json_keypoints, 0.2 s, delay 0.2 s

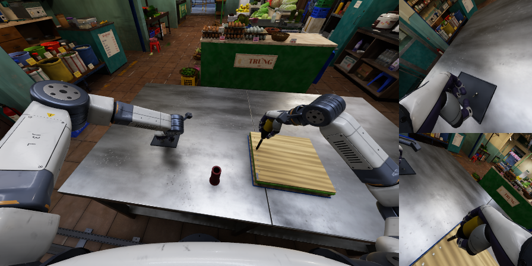R 515 -284 178, 0 6 -100, 97 26 1, 27, tips 15 24 124, 24 65 126, 6 66 125, -10 43 56, -22 42 51. L 592 172 27, 0 1 -100, -63 -78 -1, 3, tips 17 -34 106, 18 -60 108, 6 -44 74, -10 -40 66, -22 -39 60. Base. Head 0 48. Camera 128 -1 600, 67 0 -74, 0 -100 0
{"right": {"points": [515.7, -291.7, 298.0, 492.5, -290.0, 178.0, 537.8, -277.8, 178.6], "thumb": [15.4, 23.6, 124.1], "index": [23.7, 64.8, 125.5], "middle": [5.9, 66.3, 125.4], "ring": [-10.1, 43.5, 55.8], "little": [-21.6, 41.6, 51.0]}, "left": {"points": [591.9, 170.4, 147.3, 585.1, 162.7, 27.2, 599.7, 180.6, 27.4], "thumb": [17.4, -33.7, 106.1], "index": [18.2, -60.1, 108.1], "middle": [6.2, -43.5, 74.5], "ring": [-9.6, -40.5, 65.7], "little": [-21.5, -39.0, 59.6]}, "base": [0.0, 0.0, 0.000], "head": [0.001, 0.837]}

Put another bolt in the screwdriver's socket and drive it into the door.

{"right": {"points": [516.9, -290.7, 297.1, 501.1, -287.2, 177.1, 531.7, -278.9, 177.6], "thumb": [17.5, 52.7, 114.1], "index": [21.4, 53.2, 122.0], "middle": [5.6, 52.6, 119.5], "ring": [-10.2, 43.6, 55.6], "little": [-20.9, 40.8, 51.8]}, "left": {"points": [592.2, 170.8, 147.0, 585.3, 163.0, 26.9, 600.0, 180.9, 27.1], "thumb": [17.4, -33.5, 106.2], "index": [18.2, -60.1, 108.0], "middle": [6.0, -43.6, 73.9], "ring": [-9.6, -40.5, 65.8], "little": [-21.3, -38.8, 59.1]}, "base": [0.0, 0.3, 0.000]}
